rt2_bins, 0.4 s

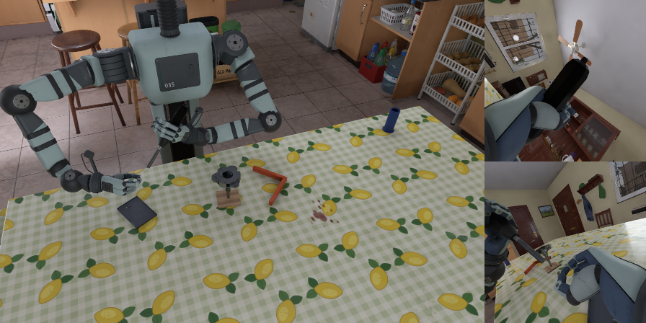R 373 -203 94, -31 92 -26, 93 35 13, 0, tips 16 34 90, 16 45 91, 6 38 52, -9 36 47. L 330 -113 269, -21 -78 58, -96 6 -27, 0, tips 12 -47 98, 18 -44 104, 3 -42 103, -11 -42 103. Base. Camera 1212 -162 882, -69 25 -68, 34 94 1

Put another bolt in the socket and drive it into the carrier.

0 128 128 128 134 119 115 255 128 128 128 128 128 128 128 128 128 128 128 128 133 118 122 126 141 142 255 128 128 128 128 128 128 128 128 128 128 127 127 128 128 128
